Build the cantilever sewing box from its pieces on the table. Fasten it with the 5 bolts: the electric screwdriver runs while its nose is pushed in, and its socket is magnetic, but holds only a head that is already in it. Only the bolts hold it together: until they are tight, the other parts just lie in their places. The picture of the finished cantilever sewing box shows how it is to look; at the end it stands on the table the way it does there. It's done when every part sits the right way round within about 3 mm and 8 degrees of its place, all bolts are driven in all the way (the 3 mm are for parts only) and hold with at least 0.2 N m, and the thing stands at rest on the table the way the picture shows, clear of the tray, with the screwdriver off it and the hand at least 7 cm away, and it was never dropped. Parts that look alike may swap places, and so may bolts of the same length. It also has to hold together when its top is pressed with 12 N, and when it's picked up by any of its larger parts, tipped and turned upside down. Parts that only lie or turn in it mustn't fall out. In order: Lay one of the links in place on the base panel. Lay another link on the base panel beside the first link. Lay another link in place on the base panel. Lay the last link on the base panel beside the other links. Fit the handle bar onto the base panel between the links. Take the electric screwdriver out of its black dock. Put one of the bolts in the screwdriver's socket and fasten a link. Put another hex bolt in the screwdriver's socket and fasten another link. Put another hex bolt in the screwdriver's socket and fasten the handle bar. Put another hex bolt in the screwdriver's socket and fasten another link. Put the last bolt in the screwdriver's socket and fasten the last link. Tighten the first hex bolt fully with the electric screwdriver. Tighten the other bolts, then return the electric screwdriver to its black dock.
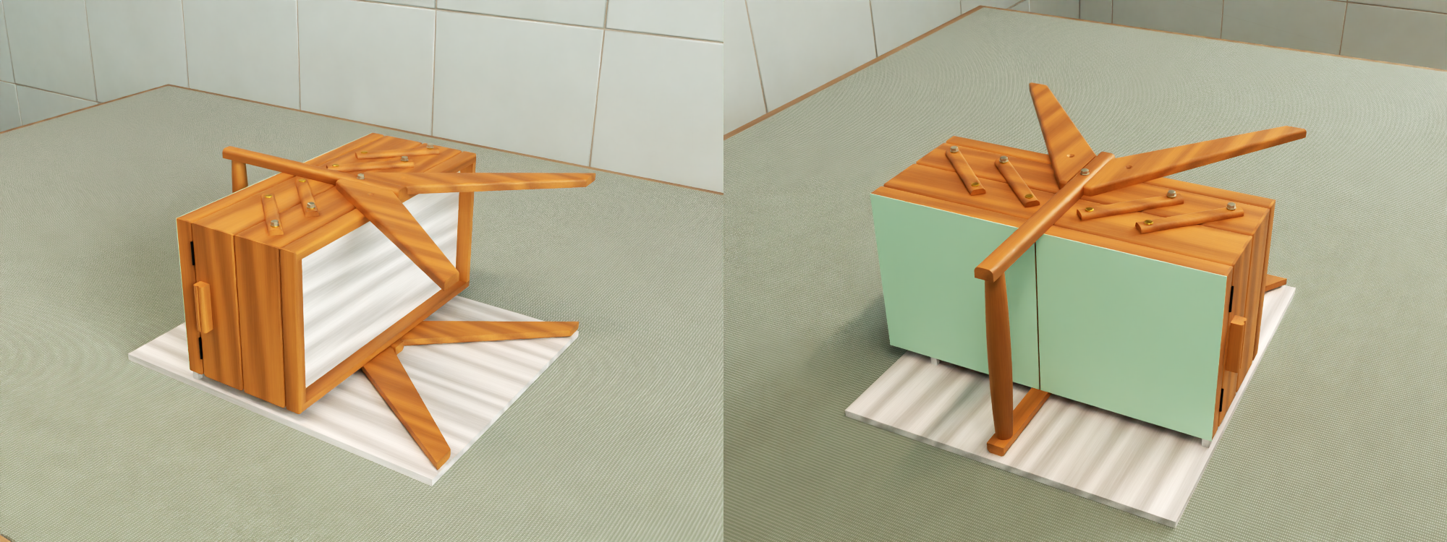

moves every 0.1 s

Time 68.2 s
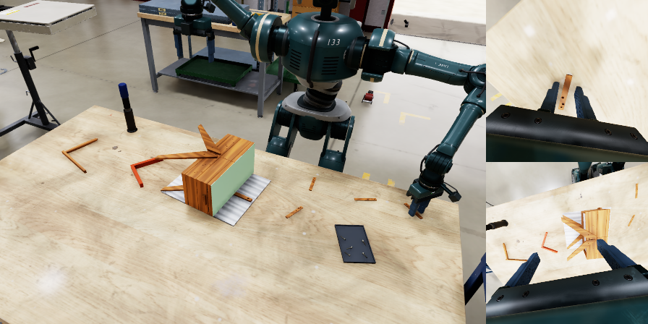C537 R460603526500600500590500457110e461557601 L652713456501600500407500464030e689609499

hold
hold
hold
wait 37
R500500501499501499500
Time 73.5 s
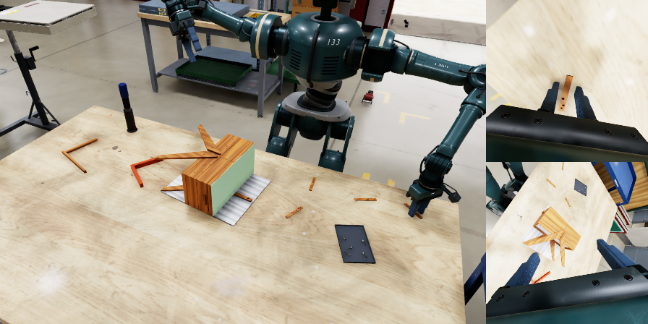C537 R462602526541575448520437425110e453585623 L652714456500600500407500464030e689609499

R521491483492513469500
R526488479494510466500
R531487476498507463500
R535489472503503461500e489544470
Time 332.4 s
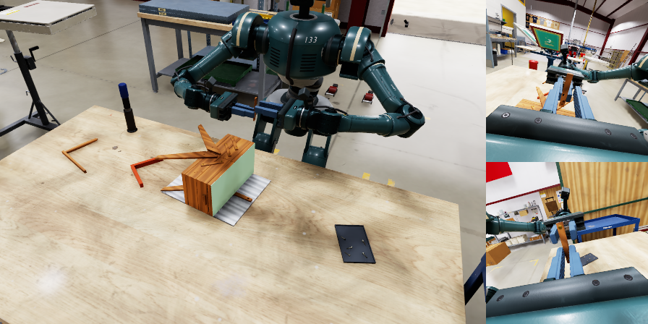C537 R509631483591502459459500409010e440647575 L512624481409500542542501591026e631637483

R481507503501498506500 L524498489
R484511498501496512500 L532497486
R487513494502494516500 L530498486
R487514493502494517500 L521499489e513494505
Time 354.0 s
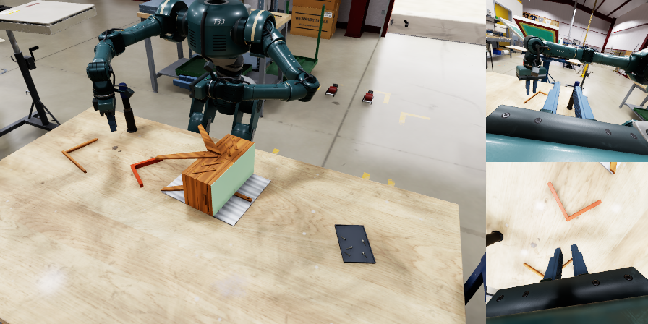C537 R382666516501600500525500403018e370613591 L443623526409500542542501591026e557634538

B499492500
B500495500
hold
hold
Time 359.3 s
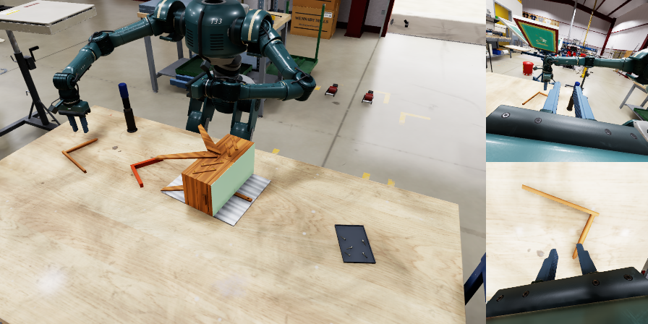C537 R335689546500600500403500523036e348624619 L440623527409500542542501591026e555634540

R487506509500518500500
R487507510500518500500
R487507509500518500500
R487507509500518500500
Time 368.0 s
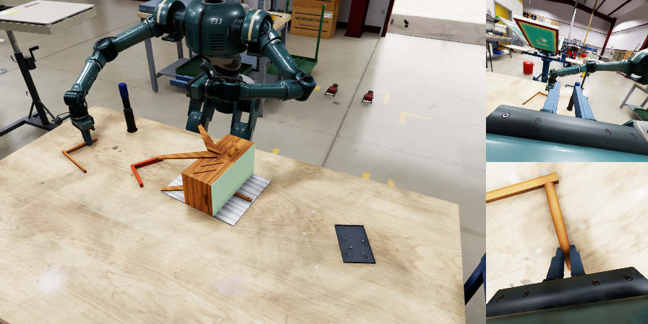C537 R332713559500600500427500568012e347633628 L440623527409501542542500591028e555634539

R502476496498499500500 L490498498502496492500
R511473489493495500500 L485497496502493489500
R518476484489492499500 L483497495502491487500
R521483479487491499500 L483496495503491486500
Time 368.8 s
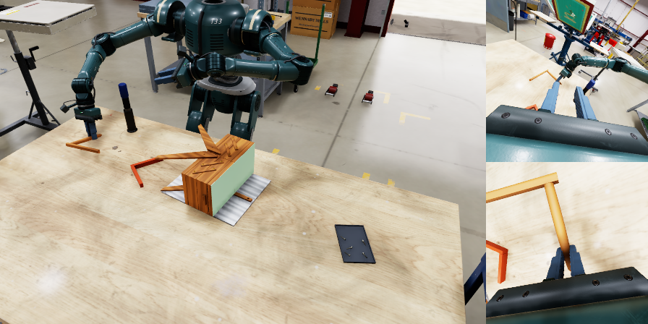C537 R347697545505595469414520546012e344630635 L427620523408533521516481597030e549613531

R529485479485489499500 L491496496503491485500
R529483480485490499500 L493496496504491485500
R529481480485490498500 L495495497504490485500
R530480480485489498500e500500501 L497494498503490485500
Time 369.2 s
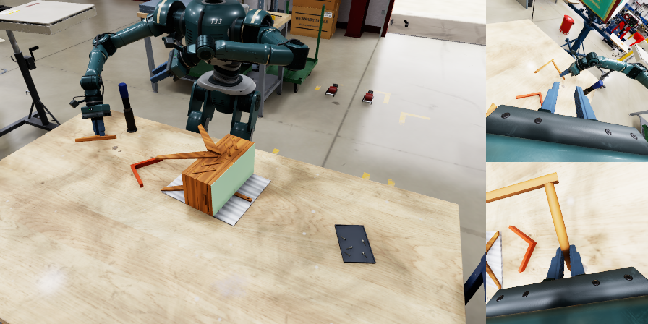C537 R359690536513586450408530526012e344631637 L424618522416553511497475597030e543600529

R532479482485489499500 L497493499503491485500
R533477485485489499500 L498493500503491485500
R533476488485489499500 L501492501503490485500
R533475489485490499500 L502490502503490486500
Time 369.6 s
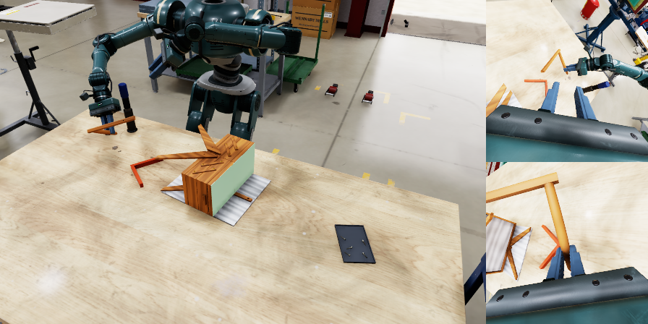C537 R374680529524572435406534503012e344632637 L423615522429570503477473593030e536587529

R533475489485490499500 L503489503503491485500e483471506
R533475490485489499500 L505489504503491485500
R534474492485489498500 L506488505503491485500
R537472494485489499500 L506487505503491485500
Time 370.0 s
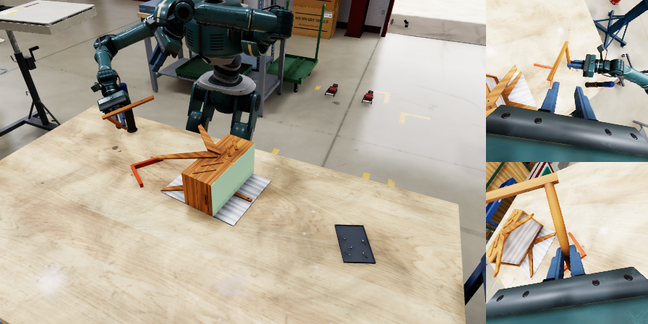C537 R389668525537555425408534480012e345634637 L425610523446584497458476588030e528576532

R538472497485489499500e501501496 L507486507503491485500
R537474499486489499500 L509485508503491485500
R535473501486489499500 L510483509503491485500
R534471503485490498500 L510480510503491486500
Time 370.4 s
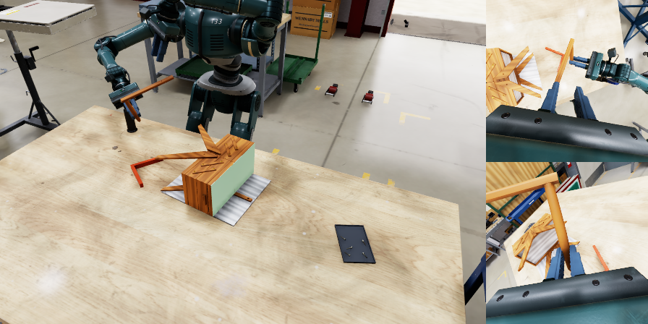C537 R405656524550538422414528458012e346635635 L429603527467594496441484579030e520566537

R533471505485490498500 L509479511503491486500
R533471508485489499500 L509479513503491485500
R533471510485489499500 L509481513503491485500
R534471511485489499500 L509487513503492486500
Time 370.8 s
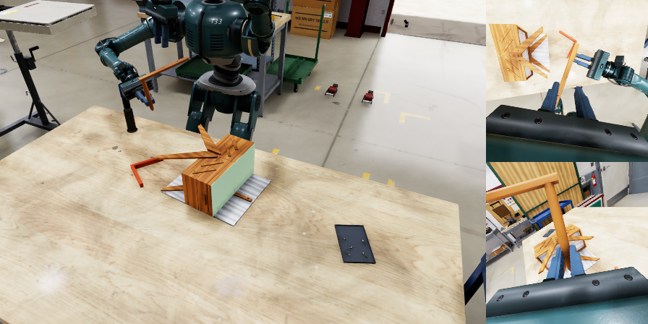C537 R419644528563519425422517440012e347637633 L434594532490599497428494569030e511559543

R535471513486489499500 L508496511503493489500
R533473514486490499500 L505507505
R529478512488491499500 L502512500500499498500
R521484508491493499500 L501509499
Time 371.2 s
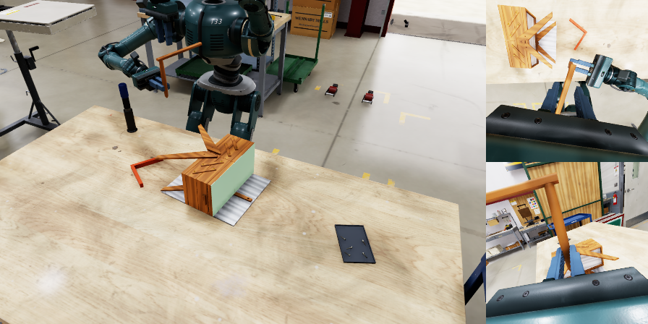C537 R432633533573505432432505427012e350642630 L436594535500600499424500565030e508558544

R512491505494496500500
R505496503
hold
hold
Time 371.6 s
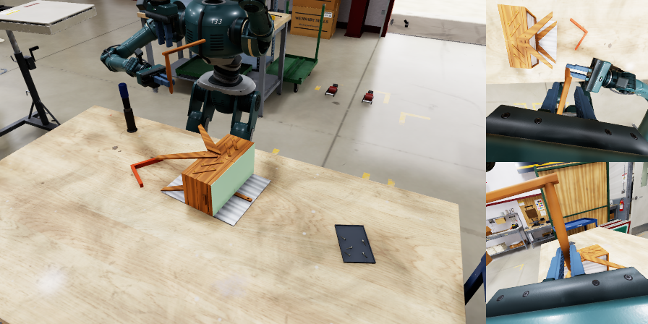C537 R437630535576500435435500424012e352644629 L436596535500600499424501565030e508558544

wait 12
L500501500
L499509500
L499520500
L499532500
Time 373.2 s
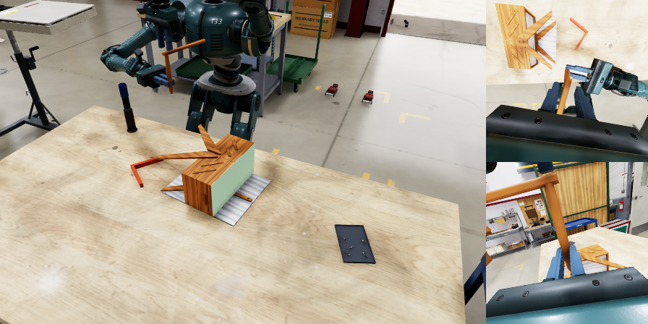C537 R437630535576500435435500424012e352644630 L436600535500600499424501565030e508560542

L499538501501501500500e504510491
L499536501
L499528501
L500519501
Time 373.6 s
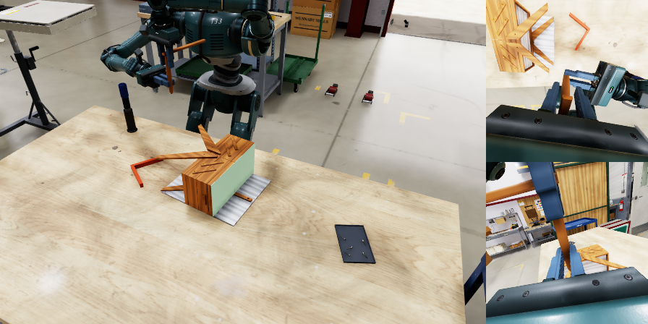C537 R437630535576500435435500424012e352644630 L435615535500600500424500565030e509564539

L501511500
L501505499
hold
hold
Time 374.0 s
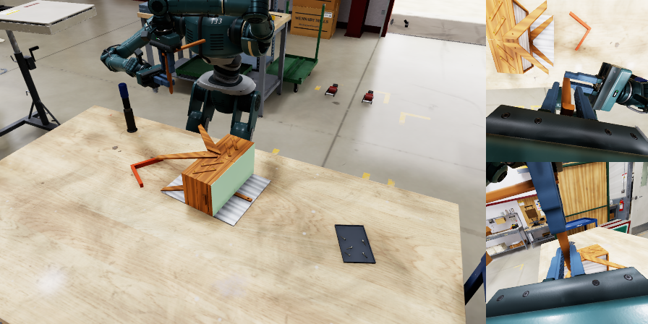C537 R437630535576500435435500424012e352644630 L435618535500600500424500565030e510565538

L500500500500500500470
hold
hold
hold
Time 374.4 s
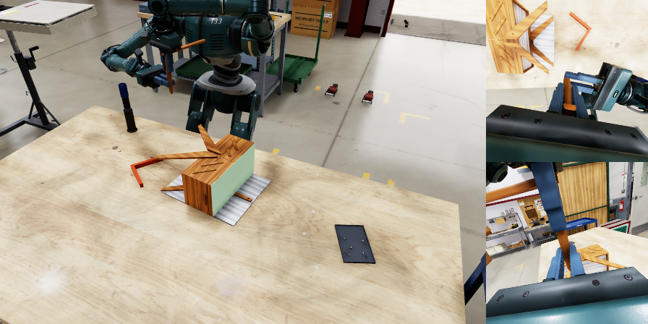C537 R436630535576500435435500424012e352644630 L435619535500600500424500565013e510565538

hold
hold
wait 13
R501500499500500499524
hold
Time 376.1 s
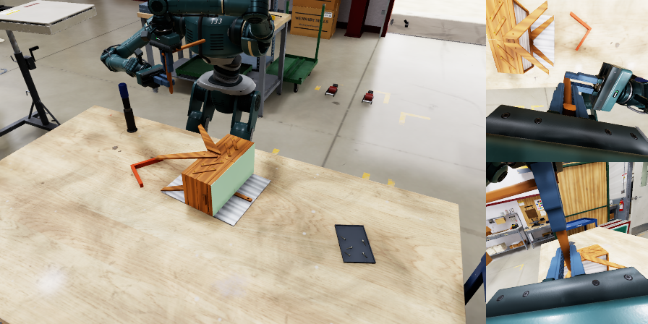C537 R437630534576500435435501424016e352645630 L435618535501600500424501565013e510565538

R500500500
hold
hold
hold
R499500501
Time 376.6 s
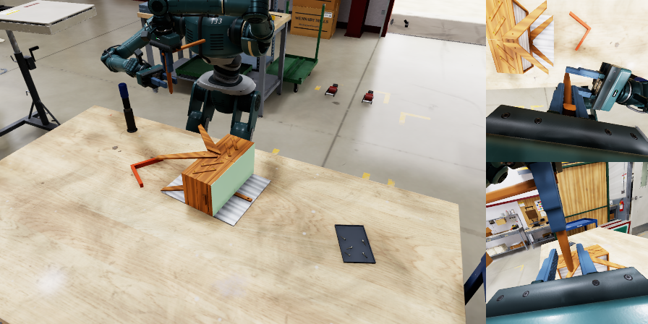C537 R437630534576499435435501424036e352645630 L435619535500600500424500565013e510565538

R492500506
R484500512500499501524 L500499500
R478502518501497505500 L504494496500497500500
R475504522501495510500 L511488490500492500500
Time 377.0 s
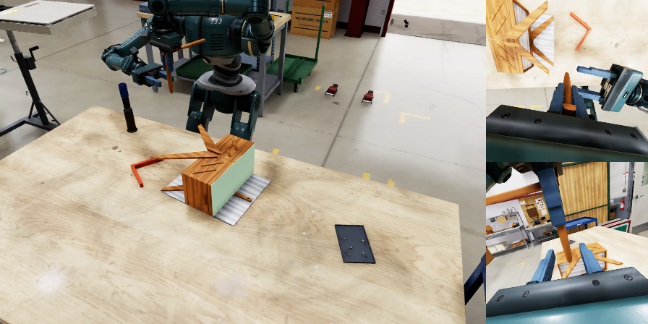C537 R430630539577502437437499423051e350645637 L436617535500600500423500564013e511565538

R478505521502493513500 L519481483501488500500
R482506518502492514500 L524476479502485500500
R483507516502492515500 L526475477502483500500
R483508516503492516500 L526476477501482500500
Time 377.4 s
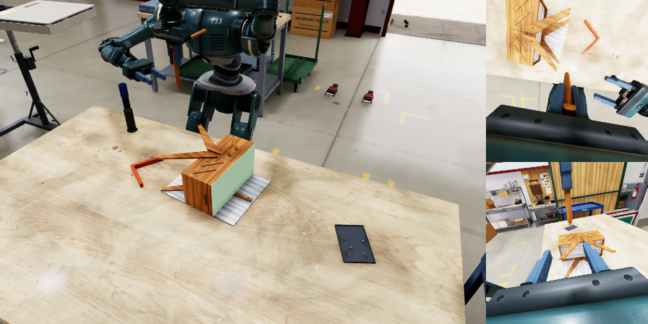C537 R421633548581521446447489416060e346638644 L446608526499600502411498545013e519563539

R483507516503492515500 L526478476501482500500
R483506517503492515500 L526482476502482500500
R483507516503492515500 L526488475502482500500
R482507516502491516500 L526493475501482500500e514499503
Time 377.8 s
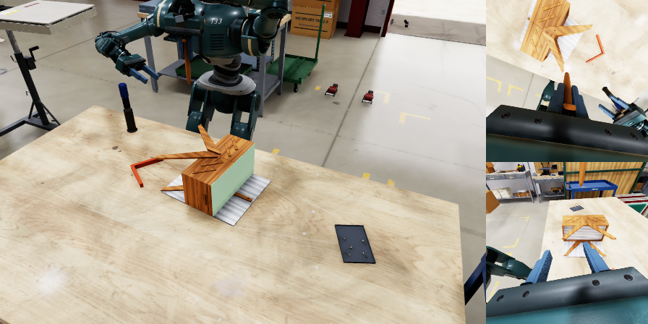C537 R413636555580542457461482410060e343631646 L457600515498600504402497519013e526562539

R482506516502491515500 L526499476501482500500
R482505516503492515500 L527503477501482500500
R482505517503492515500 L528510476501482500500
R482505518503492516500 L528516476502482500500
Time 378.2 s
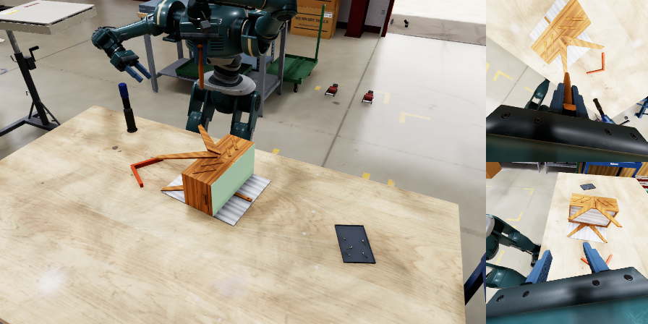C537 R405638563573561469478478405060e341626647 L470601505496600505400497491013e534564540

R481505518503492516500 L527523476502482500500
R481505517502492515500 L526528476501482500500
R481506516502492515500 L525533478501482500500
R481507516503492515500e498489501 L524536480501483500500
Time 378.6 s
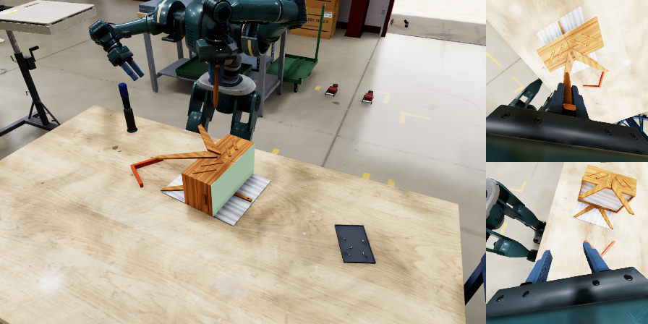C537 R397640570559578479495478403060e340622648 L481613495494600507407497463013e541571538

R482506515503492515500 L522539480502484500500
R481505514503492515500 L522540478502485500500e510515496
R479504515503492515500 L522542478501485500500
R478503516502492516500 L521543480500486500500
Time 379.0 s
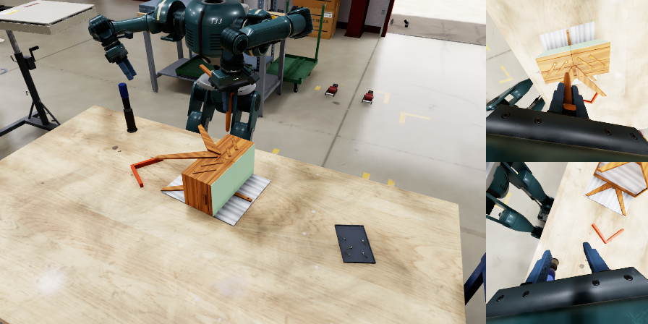C537 R388642577542590489511483402060e339618649 L491632485492599508418498442013e546578536

R478503516503492516500 L521544482501487500500
R479504516503492515500 L520544482501487500500
R479504516503492515500 L518543483500487500500
R479503517502492515500 L518542484500488500500e504524495
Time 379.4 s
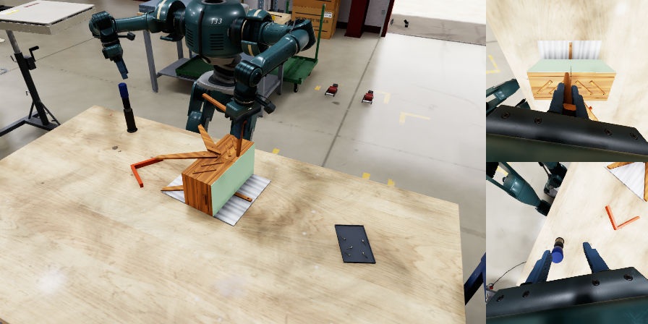C537 R378644584520598496527491404060e339615651 L500651478491599508432499427013e548587533

R481505516502492515500 L518544485501488501500
R484507514503493514500 L518546485501488501500
R489511508502496509500 L515545487500490500500
R495515504 L510543490500494500500
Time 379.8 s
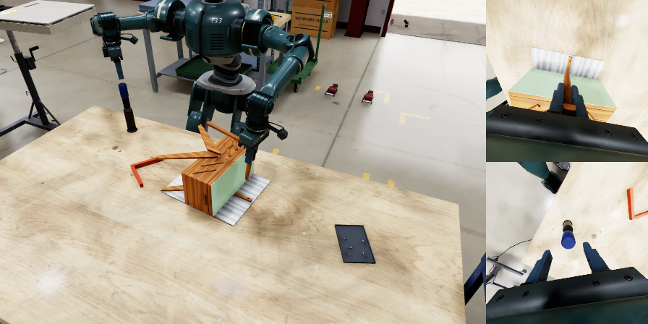C537 R371647590501600500537500407060e339614654 L508671471489599507445500416013e548598531

R498512502500499501500 L505534494500497500500
L502524498
L501513500
hold
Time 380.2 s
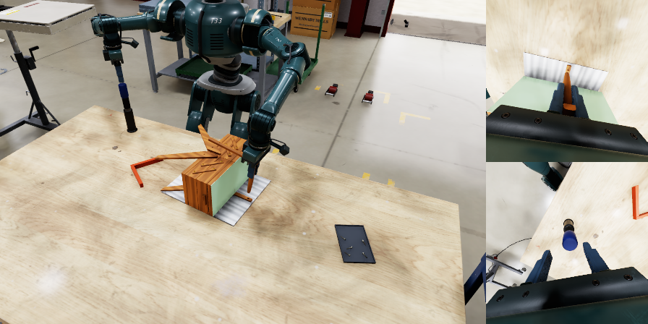C537 R371650590500600500538500407060e339615655 L509682470489599507448500415013e545604530

hold
hold
hold
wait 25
L499503500
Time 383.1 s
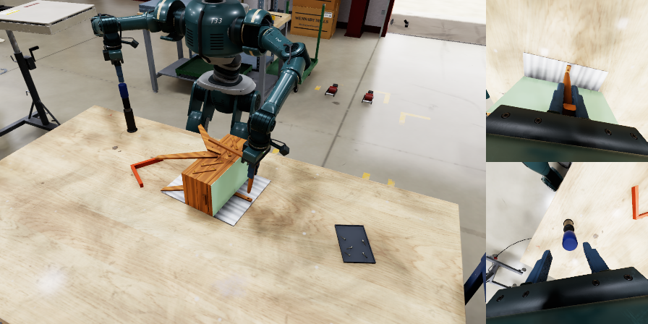C537 R371650590500600500538500407060e339615655 L509683470489599507447500415013e545604530

L498509498
L498514498
L499514499
L499510500
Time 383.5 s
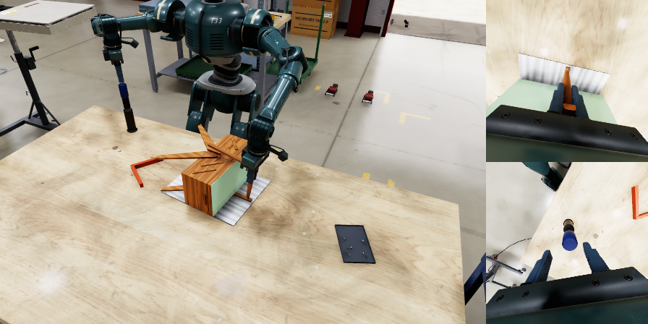C537 R371650590500600500538500407060e339615655 L508688469489599507448500415013e543607529

hold
hold
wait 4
L501501500
L501503500
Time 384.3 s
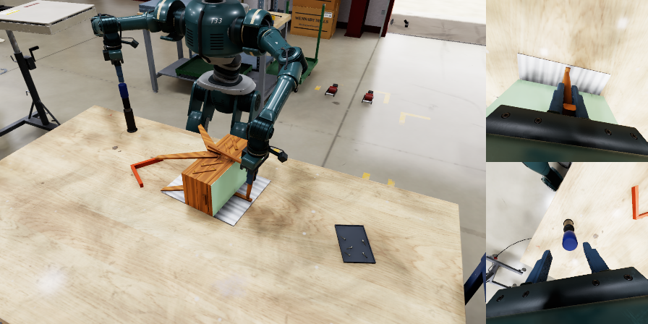C537 R371650590500600500538500407060e339615655 L508689469489599507447500415013e543607529

L502504500
L502504499
hold
L503504499
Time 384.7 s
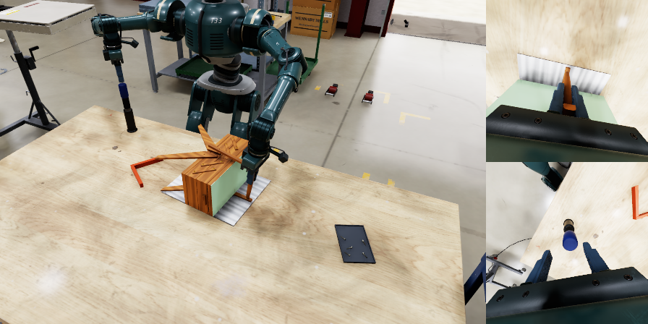C537 R371650590500600500538500407060e339615655 L508689469488599508447500415013e543608529

L503503498
L504503498
hold
L503503498
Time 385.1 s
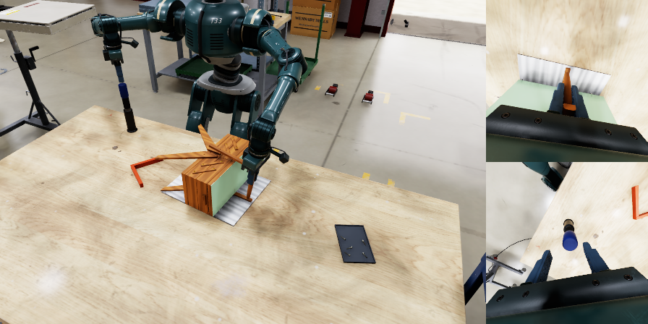C537 R371650590500600500538500407060e339615655 L509689469488599508447500415013e543608529

L504503498
hold
hold
L502503499
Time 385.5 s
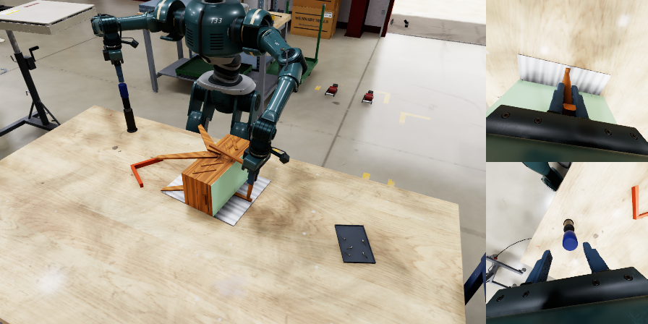C537 R371650590500600500538500407060e339615655 L509689469487599508447500415013e543608529

L501504500498499497500
L499504501497498496500
L498504501497498495500
L498504501498499496500
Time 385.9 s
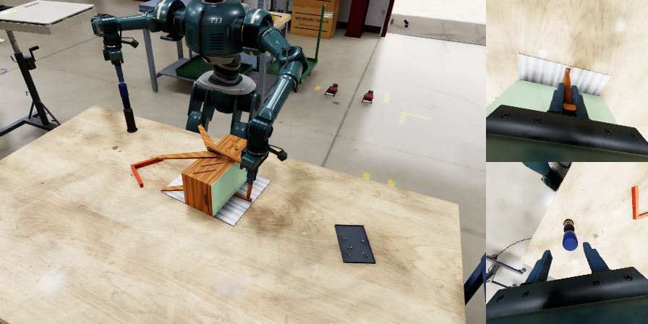C537 R371650590500600500538500407060e339615655 L508689470490599506449500414013e543606529

L499504501498500497500
hold
hold
hold
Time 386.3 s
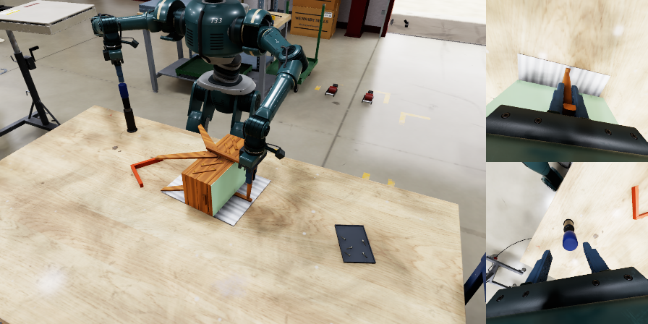C537 R371650590500600500538500407060e339615655 L508689470493600504449500414013e543606529

hold
Le506518502
hold
L501503499501500500500
L501501499501501501500
L501501499501501502500
L501502499501501503500
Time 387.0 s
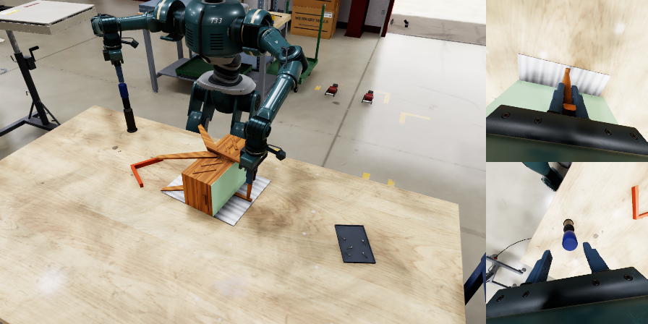C537 R371650590500600500538500407060e339615655 L508689470492600505448500415013e543606529

L501503499501500503500
L500503500501500502500
L499503500501500502500
L499503500501500501500
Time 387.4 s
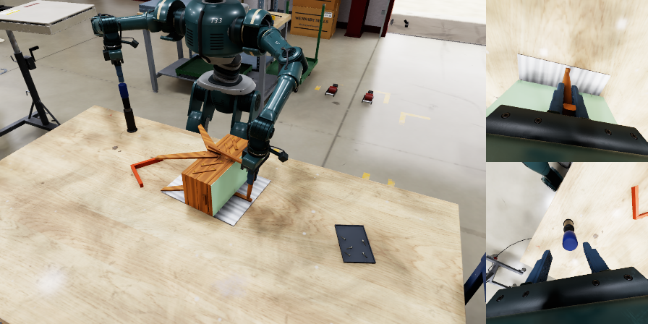C537 R371650590500600500538500407060e339615655 L509689469489599507448500415013e543607529

hold
hold
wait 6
L499503500
L500503500
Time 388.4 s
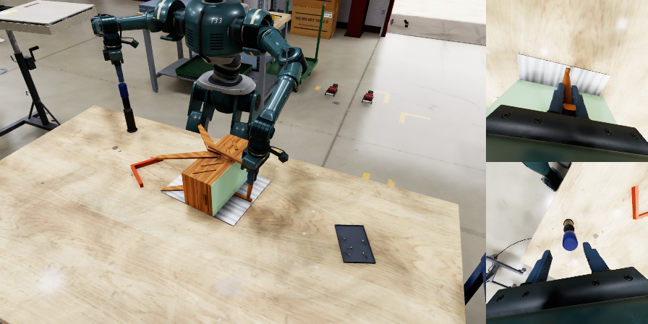C537 R371650590500600500538500407060e339615655 L509689469489599507448500415013e543608529

L501502499
hold
L501502499
L502502499
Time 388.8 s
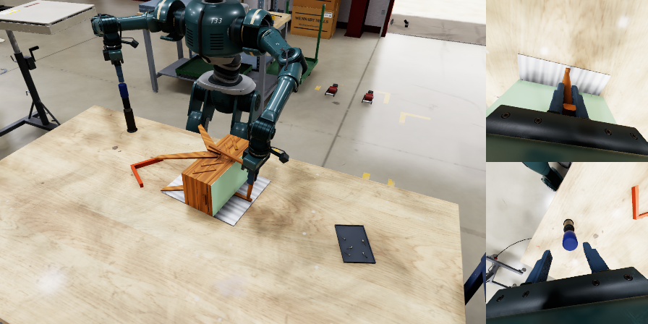C537 R371650590500600500538500407060e339615655 L509689469488599508448500415013e543608529

L502502498
L503503498
hold
L502504499
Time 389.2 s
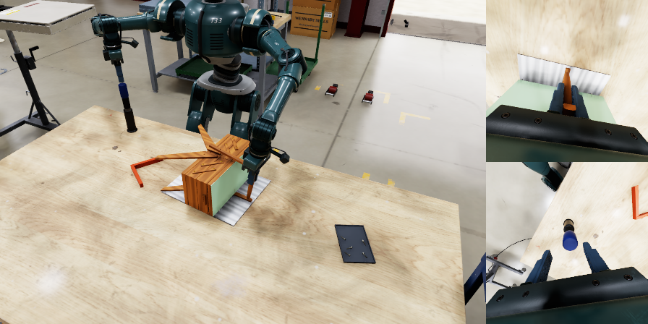C537 R371650590500600500538500407060e339615655 L509689469487599508448500415013e543608529

L500504500498500497500
L499504501497499496500
L498504501498499496500
L497504501498499497500
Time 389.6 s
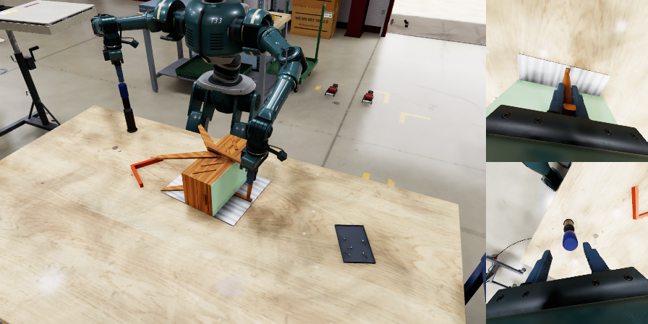C537 R371650590500600500538500407060e339615655 L508689470491599506449501414013e543607529

L497504502498499497500
hold
hold
L499504500500500500500
